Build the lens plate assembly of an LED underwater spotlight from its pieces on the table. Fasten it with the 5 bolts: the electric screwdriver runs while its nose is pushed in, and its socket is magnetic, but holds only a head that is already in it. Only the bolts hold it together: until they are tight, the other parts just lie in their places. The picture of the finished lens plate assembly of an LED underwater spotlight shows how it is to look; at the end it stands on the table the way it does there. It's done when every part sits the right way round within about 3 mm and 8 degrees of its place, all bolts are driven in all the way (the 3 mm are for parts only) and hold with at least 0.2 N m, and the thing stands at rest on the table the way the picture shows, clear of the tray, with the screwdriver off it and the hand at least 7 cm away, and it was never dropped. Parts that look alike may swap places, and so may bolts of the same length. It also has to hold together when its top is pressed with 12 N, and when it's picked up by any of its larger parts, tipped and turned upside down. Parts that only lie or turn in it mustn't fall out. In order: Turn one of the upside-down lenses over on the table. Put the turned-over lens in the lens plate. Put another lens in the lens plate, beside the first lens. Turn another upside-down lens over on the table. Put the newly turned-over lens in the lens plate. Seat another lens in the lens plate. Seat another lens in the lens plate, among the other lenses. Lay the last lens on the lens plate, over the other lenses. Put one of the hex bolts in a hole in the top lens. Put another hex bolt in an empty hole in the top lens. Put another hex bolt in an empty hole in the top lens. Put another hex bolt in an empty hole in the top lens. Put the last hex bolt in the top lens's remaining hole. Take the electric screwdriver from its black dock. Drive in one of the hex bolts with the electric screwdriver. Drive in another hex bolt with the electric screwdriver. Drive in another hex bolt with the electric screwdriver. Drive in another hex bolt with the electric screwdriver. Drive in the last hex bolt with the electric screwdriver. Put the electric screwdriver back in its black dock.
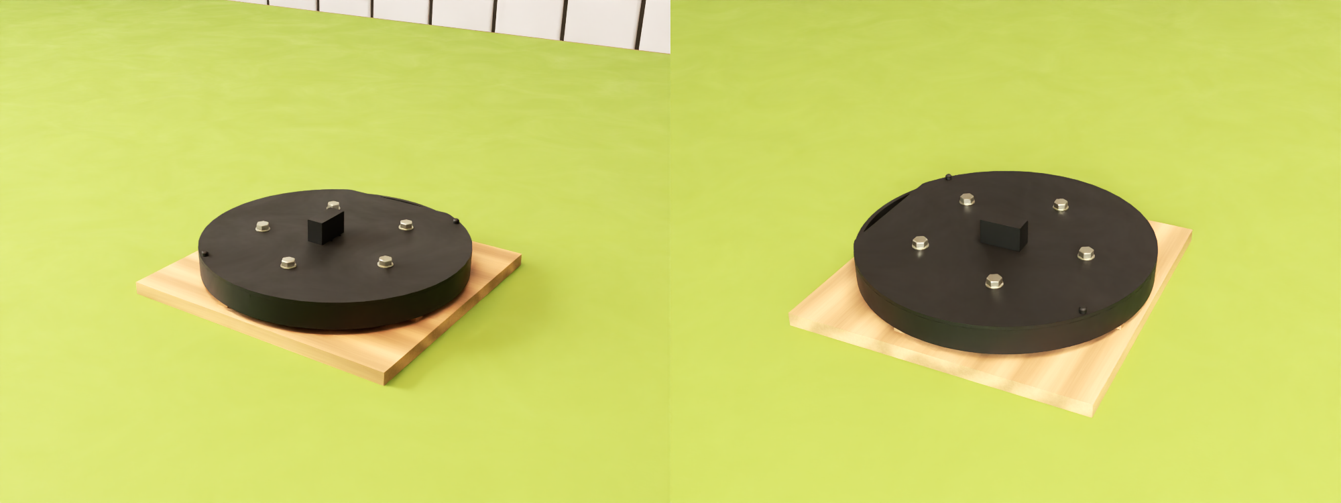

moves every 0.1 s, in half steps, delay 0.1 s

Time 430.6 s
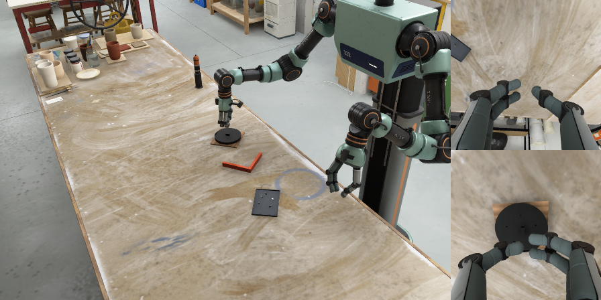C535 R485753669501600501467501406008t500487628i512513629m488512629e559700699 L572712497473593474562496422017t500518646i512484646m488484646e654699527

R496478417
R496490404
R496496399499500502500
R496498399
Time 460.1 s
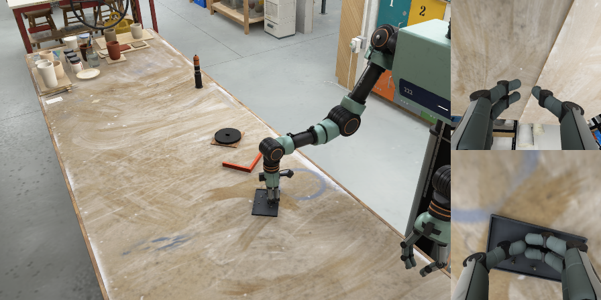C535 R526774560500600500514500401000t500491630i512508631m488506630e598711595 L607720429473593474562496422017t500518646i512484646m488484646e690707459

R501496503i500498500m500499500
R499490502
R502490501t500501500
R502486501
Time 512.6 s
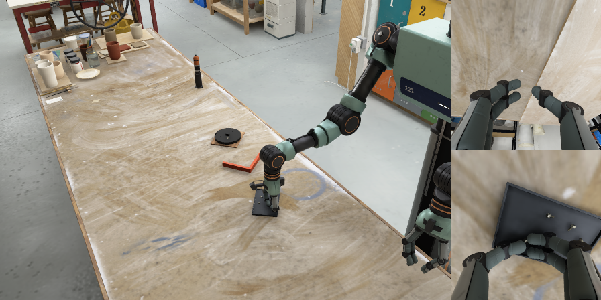C535 R526775549500600499480501598000t500492630i512509630m488508630e595705588 L609720431473593474562496422017t500518646i512484646m488484646e691707462

Rt500499500i500500501m500499500
Rt500500499i500500499m500501500
Ri500500499
Rt500501499i500499500m500499500
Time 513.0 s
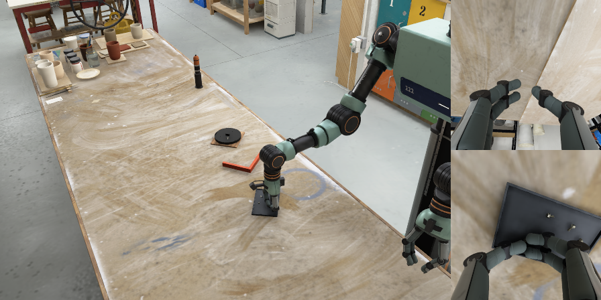C535 R526775549500600499480501598000t500492630i512509630m488506630e595705588 L609720431473593474562496422017t500518646i512484646m488484646e691707462

R501496503m500499500
R501494503
R501492503
R501490503
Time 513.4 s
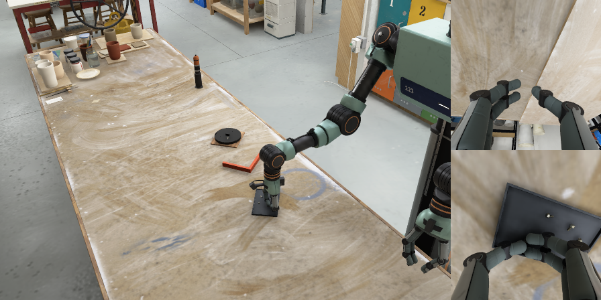C535 R526775549500600499480501598000t500492629i512509631m488505630e595705588 L609720431473593474562496422017t500518646i512484646m488484646e691707462

R501488503
R502486501
R500488500i500498499
R502492501
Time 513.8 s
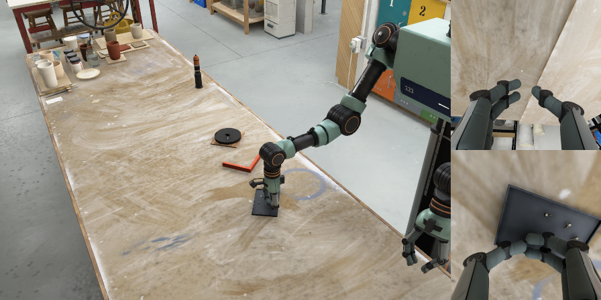C535 R526772549500600499480501598000t500492629i512508631m488505630e596706588 L609720431473593474562496422017t500518646i512484646m488484646e691707462

hold
Ri500499499
hold
hold
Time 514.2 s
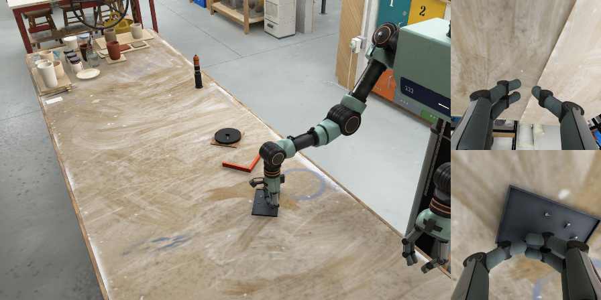C535 R526772549500600499480501598000t500492629i512508631m488505630e596706588 L609720431473593474562496422017t500518646i512484646m488484646e691707462

hold
Rt500501500
hold
hold
hold
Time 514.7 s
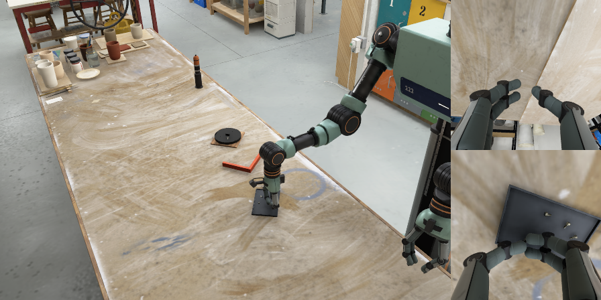C535 R526772549500600499480501598000t500492630i512508631m488505630e596706588 L609720431473593474562496422017t500518646i512484646m488484646e691707462

hold
hold
Rt500501499i500499500
hold
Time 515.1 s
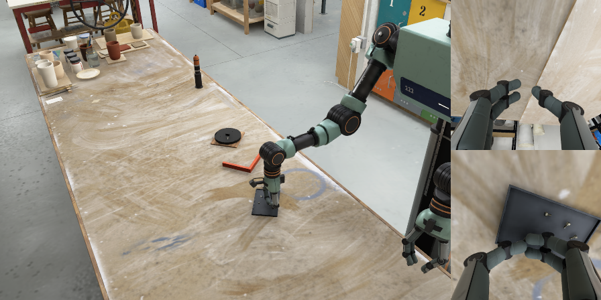C535 R526772549500600499480501598000t500493630i512508630m488505630e596706588 L609720431473593474562496422017t500518646i512484646m488484646e691707462

hold
hold
hold
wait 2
R502494501
